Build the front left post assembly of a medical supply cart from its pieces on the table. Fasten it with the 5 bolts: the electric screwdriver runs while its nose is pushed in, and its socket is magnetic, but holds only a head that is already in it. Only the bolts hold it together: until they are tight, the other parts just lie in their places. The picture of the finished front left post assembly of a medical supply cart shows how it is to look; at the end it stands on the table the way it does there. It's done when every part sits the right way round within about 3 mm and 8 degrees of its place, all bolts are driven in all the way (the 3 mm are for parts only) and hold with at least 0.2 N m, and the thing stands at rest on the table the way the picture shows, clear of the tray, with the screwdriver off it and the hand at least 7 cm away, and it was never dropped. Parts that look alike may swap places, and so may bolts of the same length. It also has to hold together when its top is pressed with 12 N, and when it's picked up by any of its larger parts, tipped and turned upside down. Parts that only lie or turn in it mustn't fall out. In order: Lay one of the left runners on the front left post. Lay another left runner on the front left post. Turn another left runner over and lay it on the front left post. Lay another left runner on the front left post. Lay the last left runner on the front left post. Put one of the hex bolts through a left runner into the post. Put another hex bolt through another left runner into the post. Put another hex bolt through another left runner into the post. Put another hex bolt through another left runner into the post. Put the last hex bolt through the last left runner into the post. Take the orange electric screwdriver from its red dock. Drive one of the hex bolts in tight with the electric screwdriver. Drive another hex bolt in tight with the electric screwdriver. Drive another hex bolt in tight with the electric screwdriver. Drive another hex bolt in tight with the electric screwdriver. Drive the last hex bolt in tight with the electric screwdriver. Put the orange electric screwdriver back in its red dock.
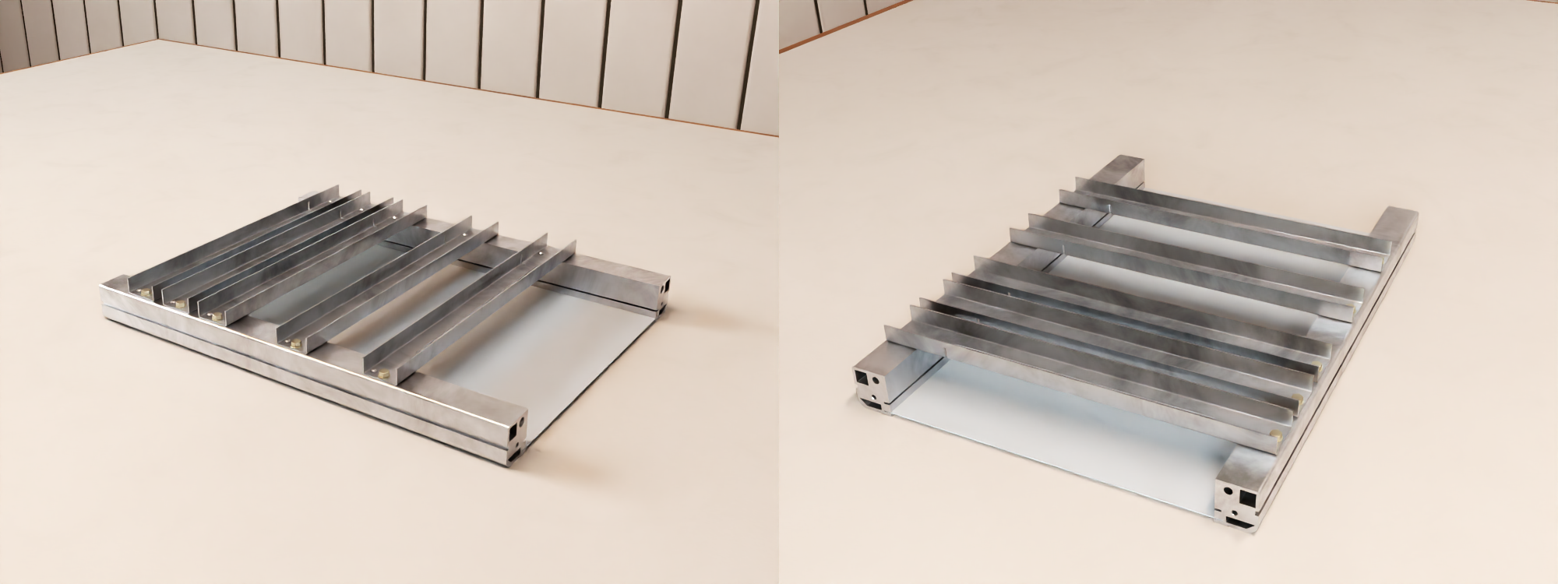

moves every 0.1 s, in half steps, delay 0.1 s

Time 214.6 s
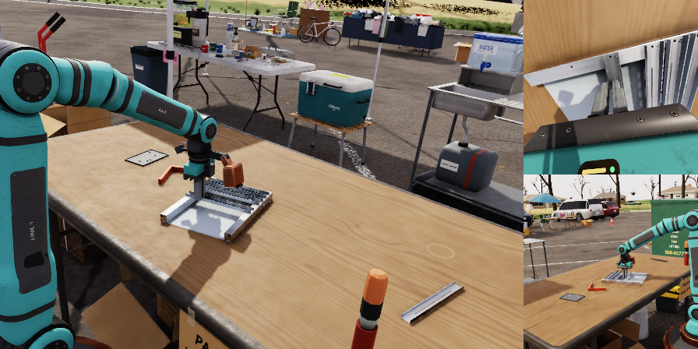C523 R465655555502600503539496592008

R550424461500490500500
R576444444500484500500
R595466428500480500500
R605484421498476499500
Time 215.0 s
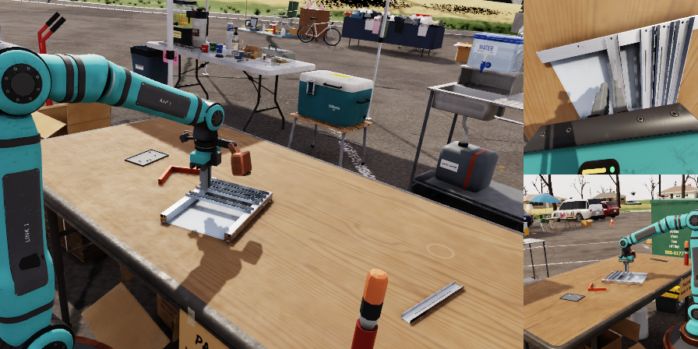C523 R471644550502600503535496594008

R608494420498476499500
R610498420498476499506
R607502417498476499500
R604504412499476498500
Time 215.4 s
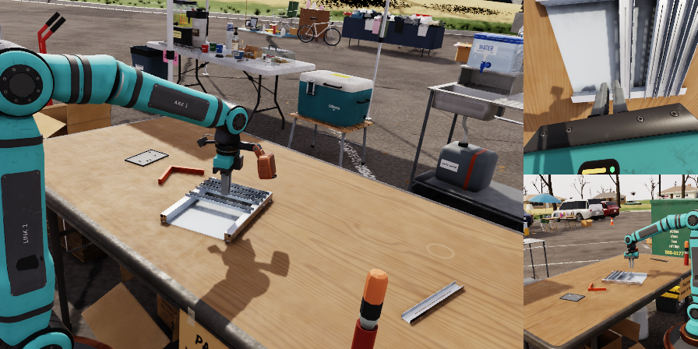C523 R488642538500600503523497597010

R603504414499476498500
R605504417499476498500
R608504420498476499500
R610506420498476499500
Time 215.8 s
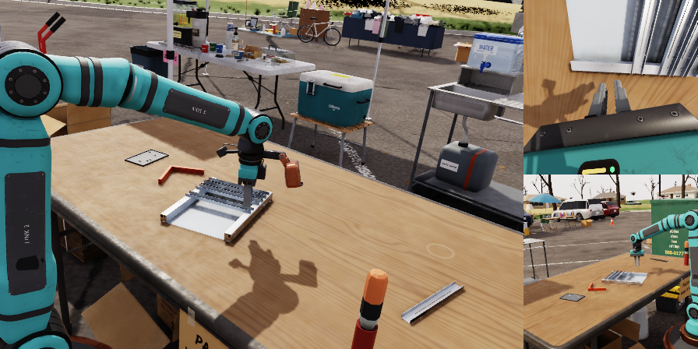C523 R504643525500600502510498600014

R612504419498476499500
R613500417499476498500
R613500417499476498500
R613500417499476498500
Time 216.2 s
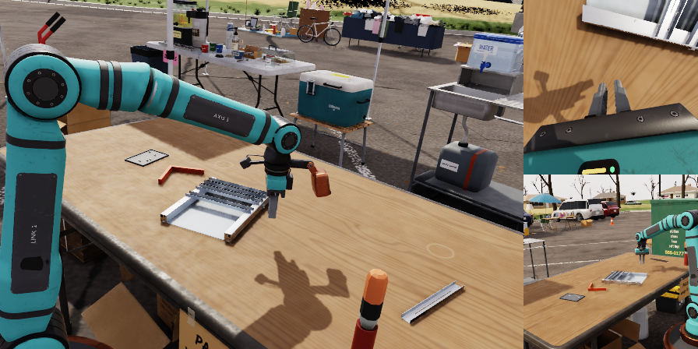C523 R522644512499600501496499600014

R612504415499476498500
R610504414499476498500
R610502414499476498500
R611500417498476499500
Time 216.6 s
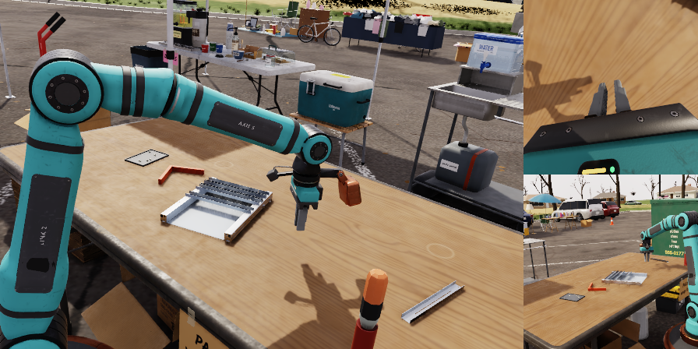C523 R539644498499600501483499599014

R611500417498476499500
R611500417498476499500
R608500418499476498500
R606500419499476498500
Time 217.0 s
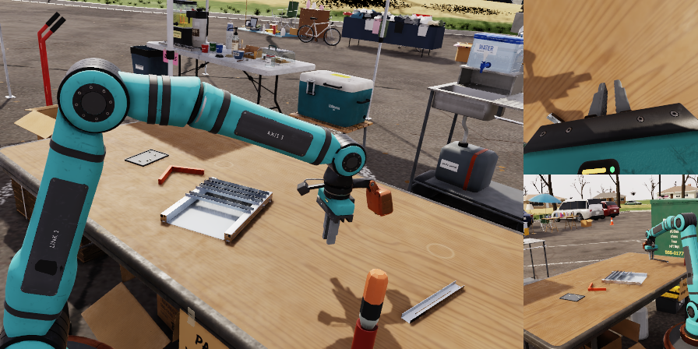C523 R557645485499600500470499595014

R604504419499476498500
R605506417499476498500
R606506413499476498500
R606504411499476498500
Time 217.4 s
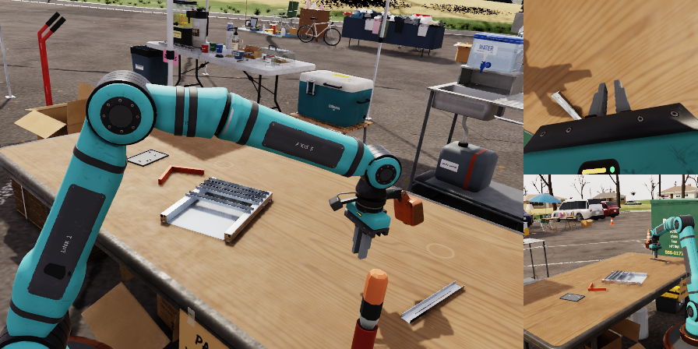C523 R574646472499600500458500591014

R606500413499476498500
R605500417499478498500
R593512428499480498500
R576528442498482499500
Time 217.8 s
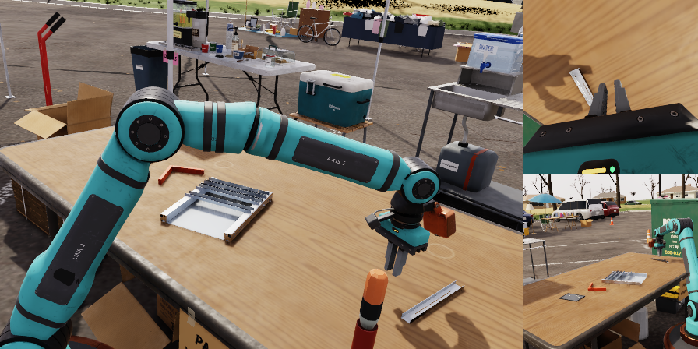C523 R589646460500600500447500585014

R550544459
R529550473498492499500
R514546488
R506536495
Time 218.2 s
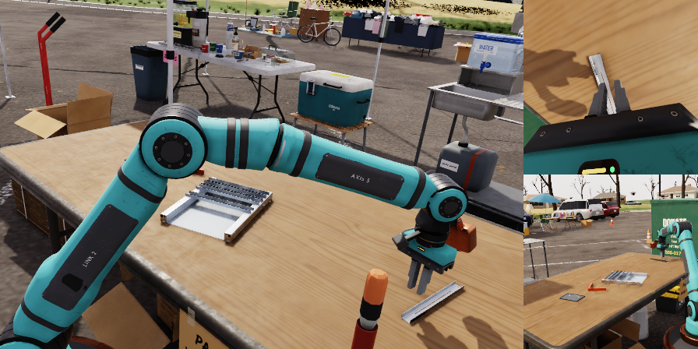C523 R602652451500600499439501580014

hold
R498508499
hold
hold
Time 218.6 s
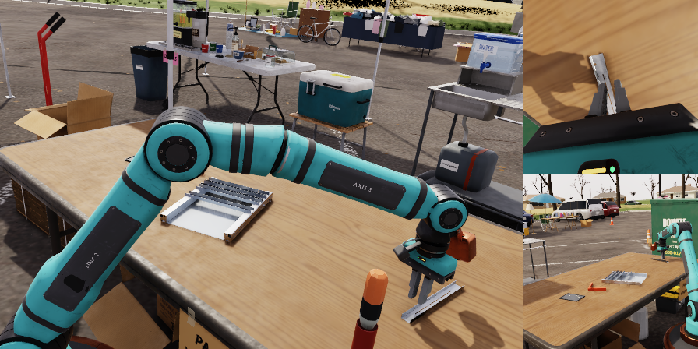C523 R603657450500600498439501579014

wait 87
R498500499
R499512498
R499522496
R499526496
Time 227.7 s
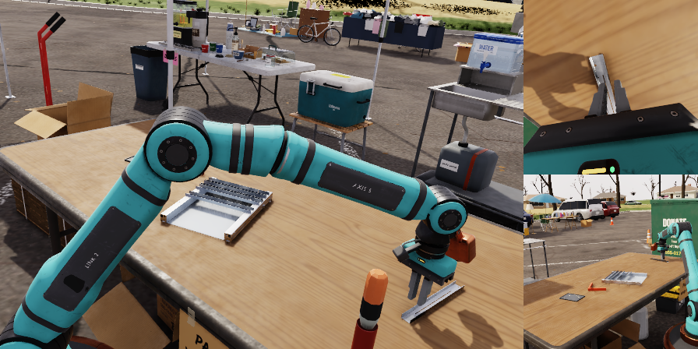C523 R603659450500600498439501579014

R499524498501502498500
R499520498
R498516499
hold
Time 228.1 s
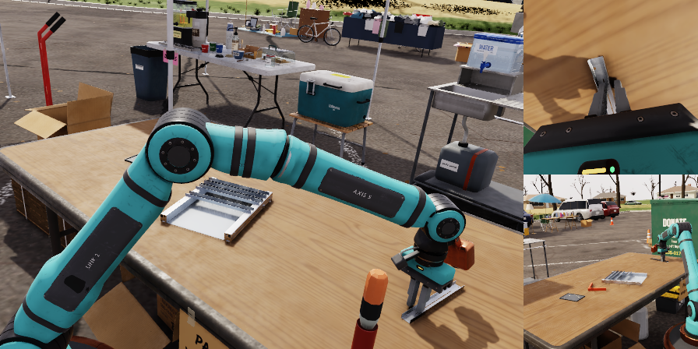C523 R603663449500600499439501580014

hold
hold
R498498499500498500486
hold
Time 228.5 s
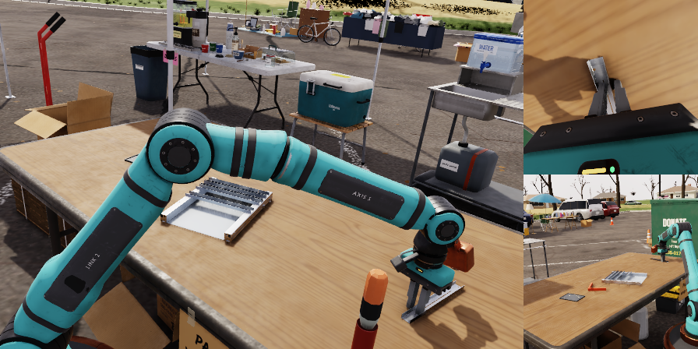C523 R603664449501600499440502580014

hold
hold
hold
hold
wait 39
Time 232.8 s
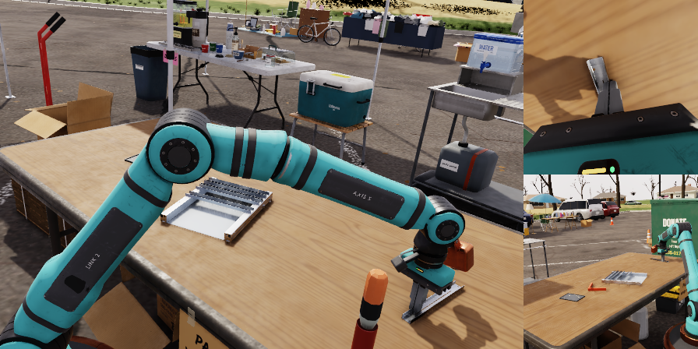C523 R603664449501600498439502579000

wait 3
R498496499
R500482500
R498462499
R490430505500496500500
R475412513500490500500
R451418531501476498500
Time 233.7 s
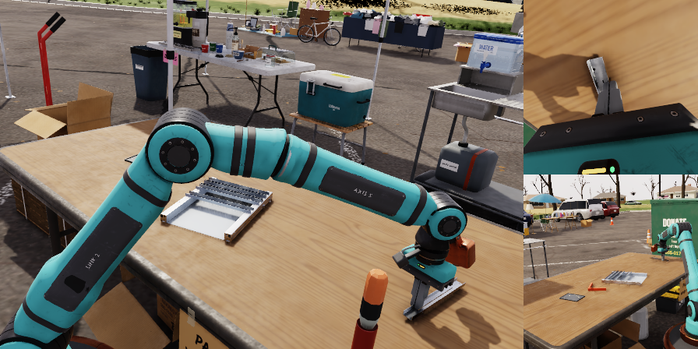C523 R603660449500600498439501579000

R427440547501464498500
R409464558500456500500
R401476564500452500500
R399484563500450500500
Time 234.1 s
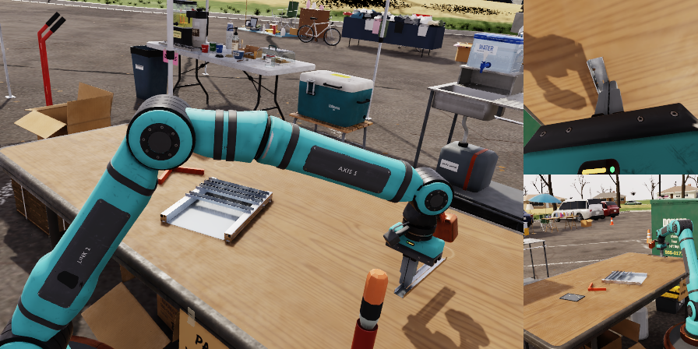C523 R594649455501600498427502568000

R397488565500450500500
R397490565500450500500
R395490562500450500500
R397490563500450500500
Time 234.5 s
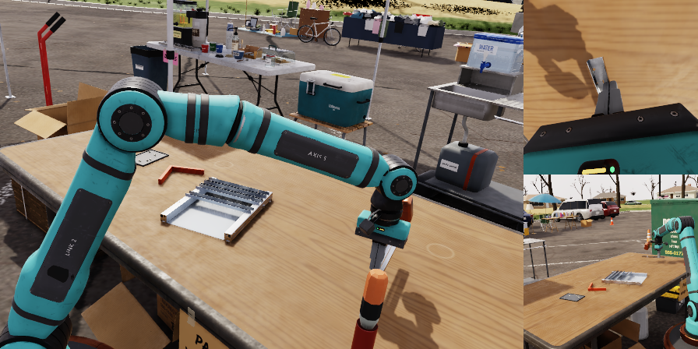C523 R578648466501600498411502545000

R399490563500450500500
R400490568500450500500
R398490567500450500500
R397490565500450500500
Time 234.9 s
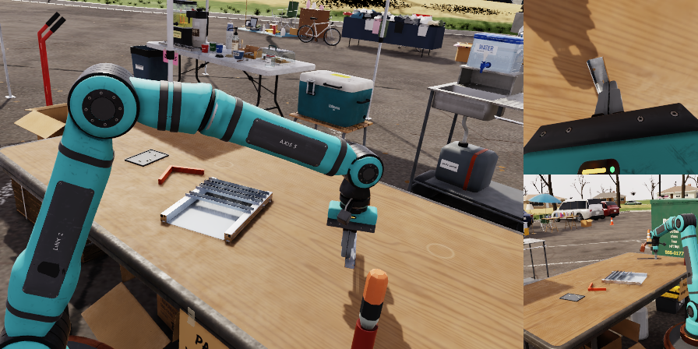C523 R562647476502600498402502519000

R398490561502450501500
R398494561502450501500
R398496561502450501500
R399496565500450500500
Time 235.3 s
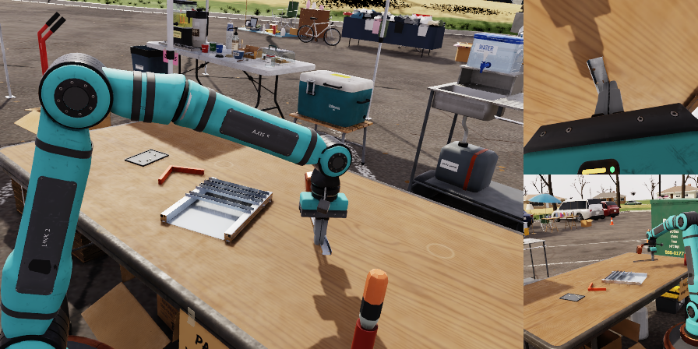C523 R547646486502600498400502491000

R398494567500450500500
R401492566500450500500
R403490565502450501500
R404488563502450501500
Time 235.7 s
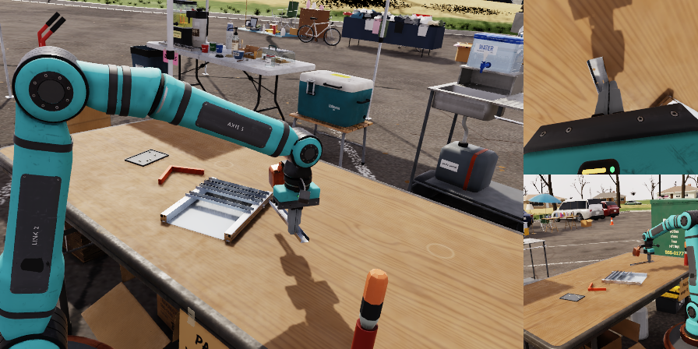C523 R531646497503600498407502464000

R403488565502450501500
R402490568502452501500
R401494570502450501500
R399494570502450501500
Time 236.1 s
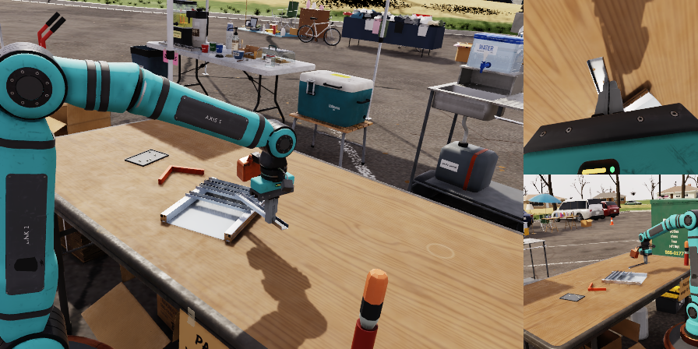C523 R516644507503600499420502439000

R397494569502450501500
R399490565502450499500
R406494563502452501500
R416506558502458501500
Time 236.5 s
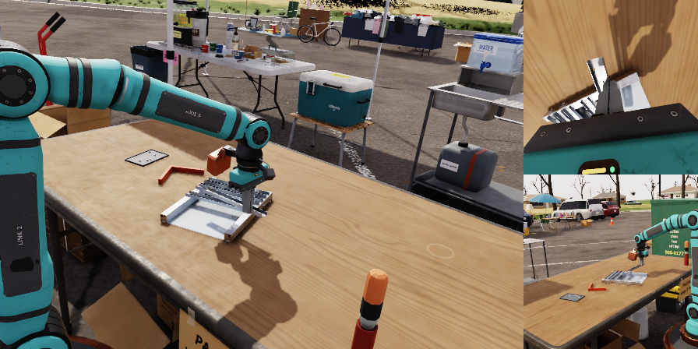C523 R500644518503600500440502420000

R430522550500466500500
R450540535500476500500
R469546520502486501500
R484544510
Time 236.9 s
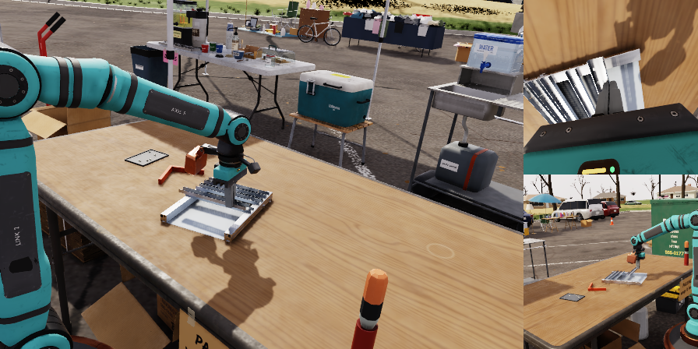C523 R489646527504600501458502409000

R493532504
R495518503
R498508499
hold
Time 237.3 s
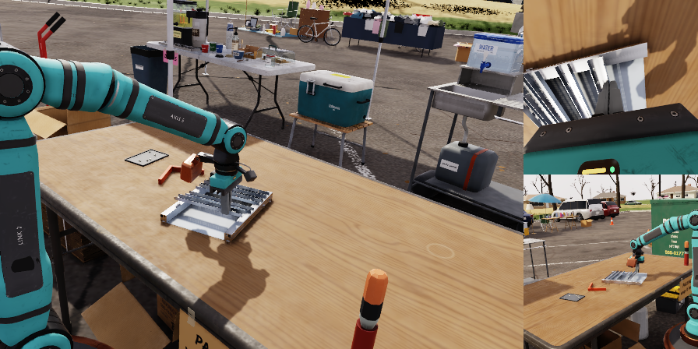C523 R487653528503600501461503408000

hold
hold
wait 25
R500502500
R500510500502498501500
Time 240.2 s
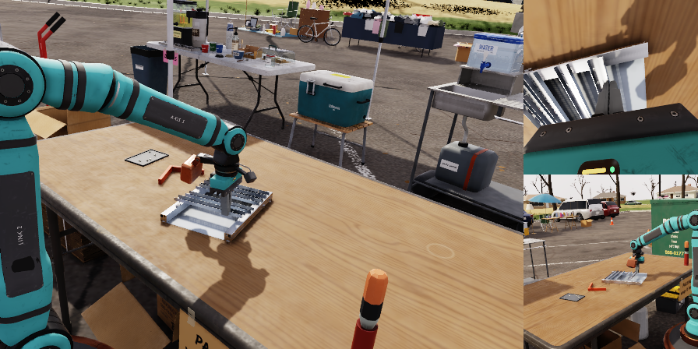C523 R487653528503600502461503408000

R502518501
R500518500
R500516500502500501500
R499514498
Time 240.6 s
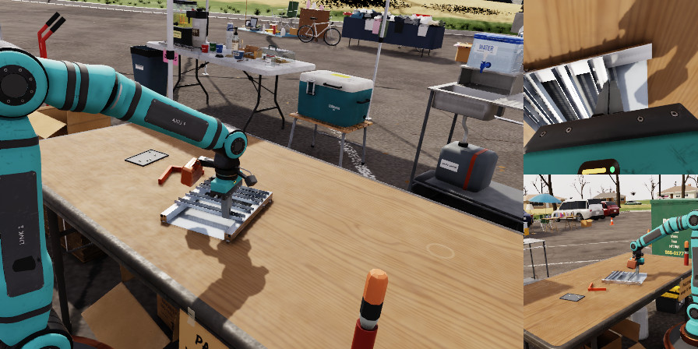C523 R487656528503600502461503408000

R499510498
R501506498
hold
R499506498
hold
R497506495
hold
R500506494
R499506496
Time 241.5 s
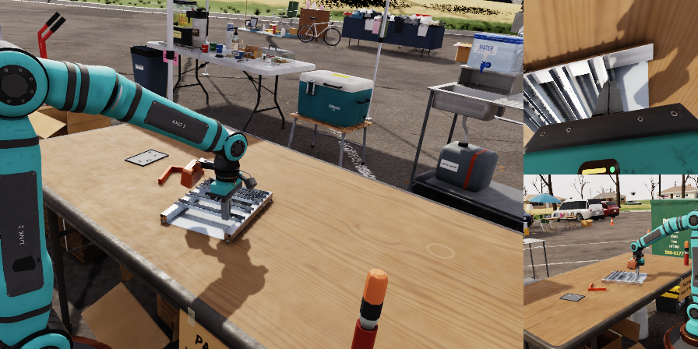C523 R487657528502600503461504408000

R501504498
R500506500
hold
R498506499
hold
R499506498
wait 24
R499506498498500499515
R497504497498500499509
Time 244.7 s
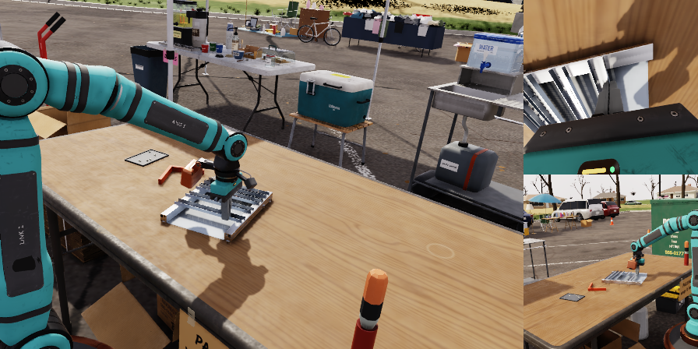C523 R487657528502600503461504408000

hold
R497502497
hold
hold
hold
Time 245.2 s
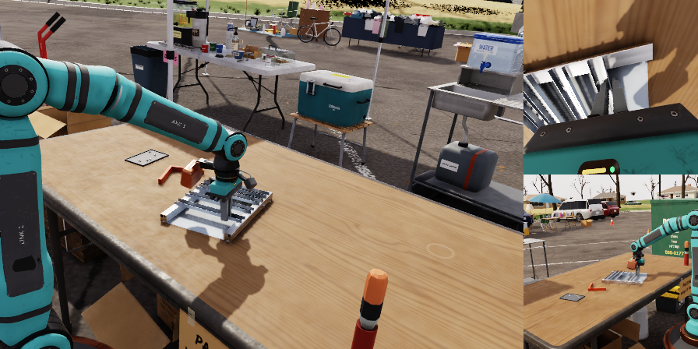C523 R487657528503600503461504408009

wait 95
R498492499
R498476499
R494448506
R487418515
R468416538
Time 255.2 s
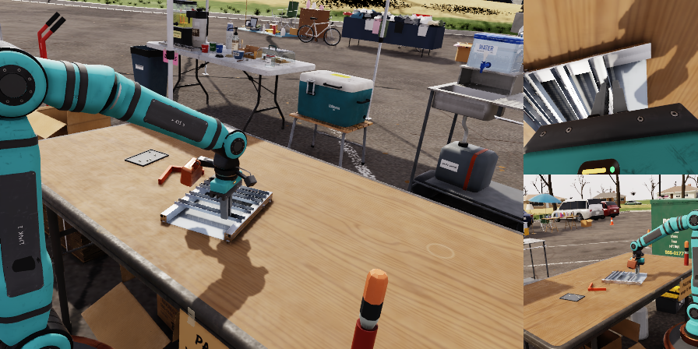C523 R487655528502600502461503408008

R445432563
R423458583498502499500
R409478594
R403490600498504499500
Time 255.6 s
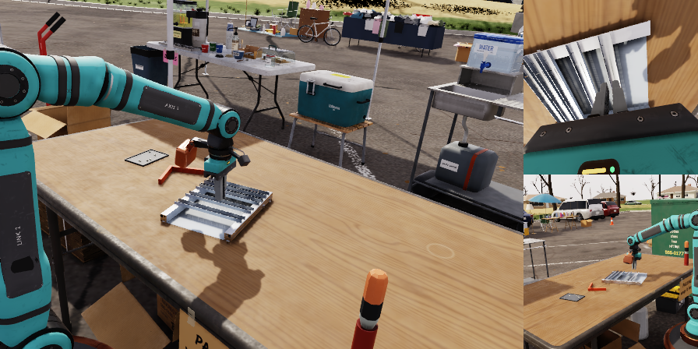C523 R480643536503600502461503408008

R404498603500504500505
R405504607
R408506610500502500500
R408510610500502500497
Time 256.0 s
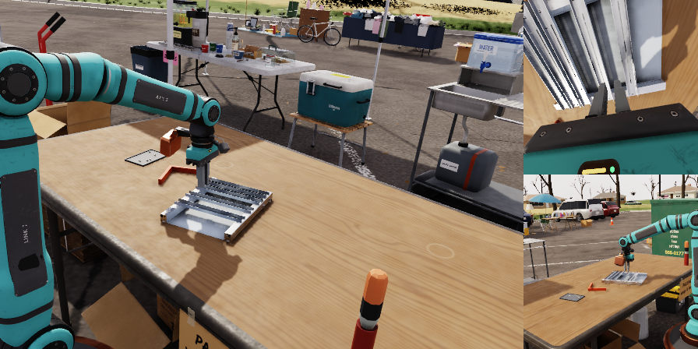C523 R466643553504600501459502409013

R409514608498502499500
R405514607
R402510608500502500500
R403508606500502500500
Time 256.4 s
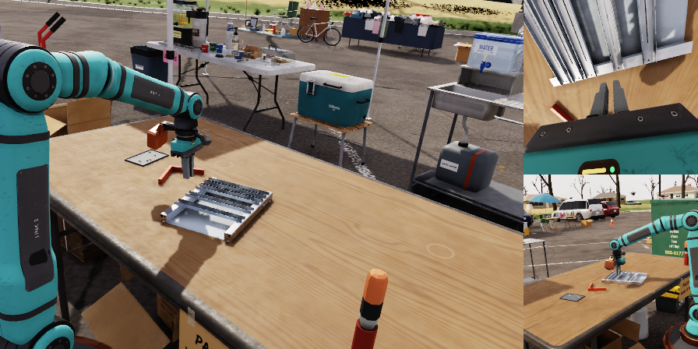C523 R452644570505600500458502409010

R407504606500504500500
R410506604
R411506607500502500500
R411504609500502500500
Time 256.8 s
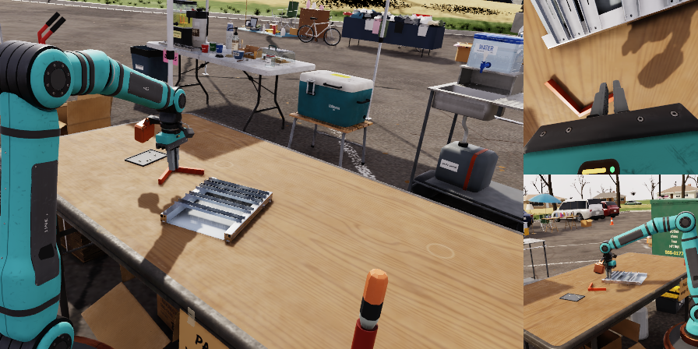C523 R437646588506600499456501410010

R409502608500502500500
R407500608500502500500
R405500607500502500500
R405504607498504499500
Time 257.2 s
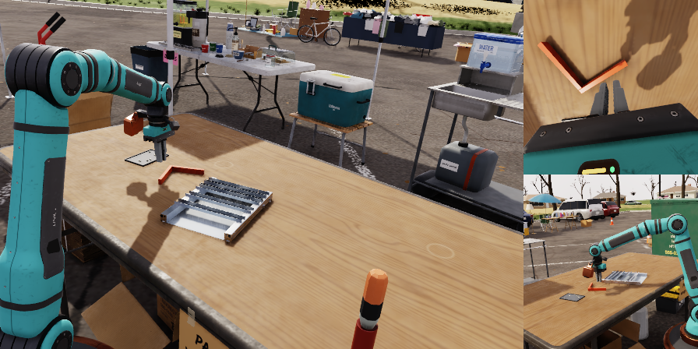C523 R423646605506600498455501411010

R407506606
R410506604
R410502602500502500500
R417510594501502498500
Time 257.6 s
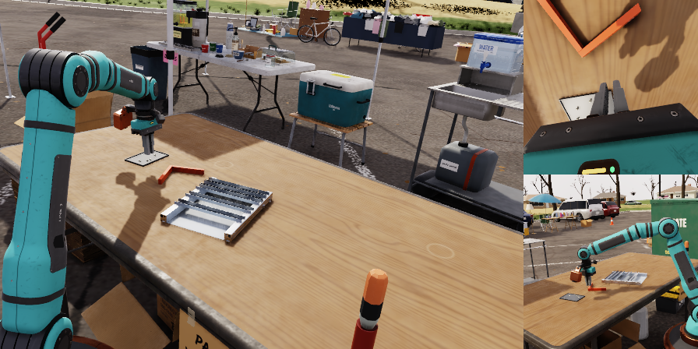C523 R408648622507600497454501411010

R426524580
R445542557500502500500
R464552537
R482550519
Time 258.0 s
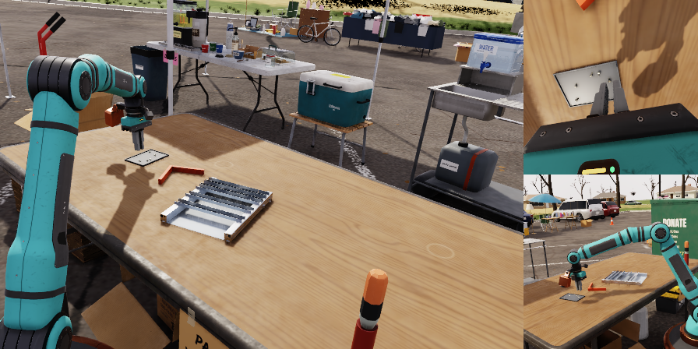C523 R396651636508600497453501412010

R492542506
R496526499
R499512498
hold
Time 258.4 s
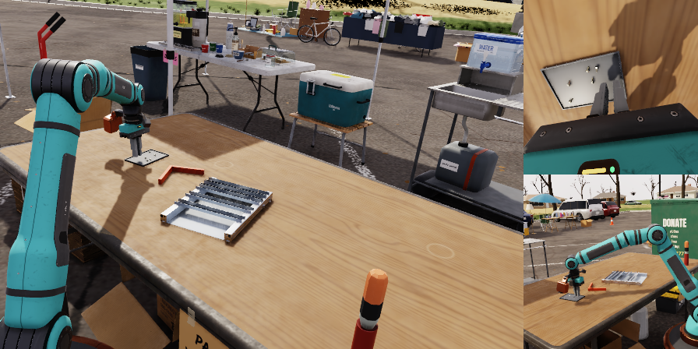C523 R394658639507600497452501412010

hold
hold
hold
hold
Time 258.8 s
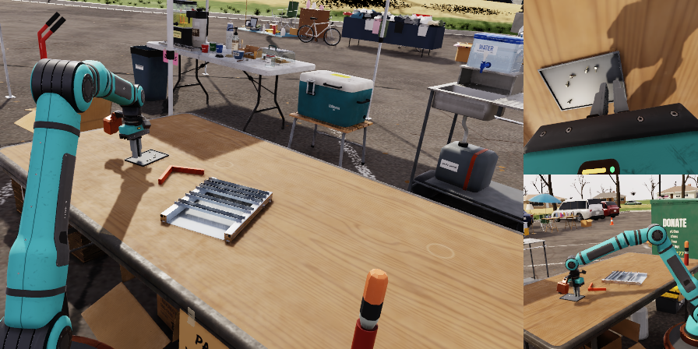C523 R394659639507600497452501412010

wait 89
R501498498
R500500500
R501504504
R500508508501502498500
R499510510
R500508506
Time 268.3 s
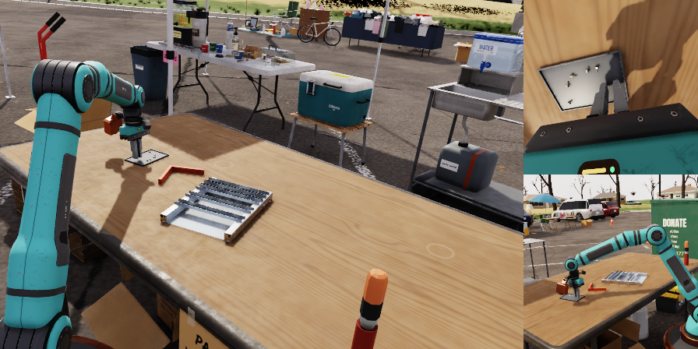C523 R394660640507600497452501412010

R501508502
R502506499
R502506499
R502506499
